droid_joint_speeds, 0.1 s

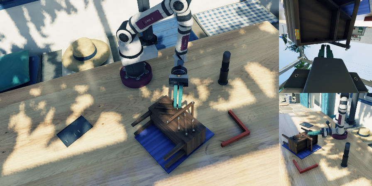R joints -56 51 137 -134 100 -23, 359 108 139, 91 -38 -15, 38 92 0, 6. Camera 971 -83 947, -67 5 -74, 24 96 -14

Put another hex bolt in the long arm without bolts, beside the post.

[-0.02, 0.04, -0.02, 0.02, 0.00, 0.02, 1.00]
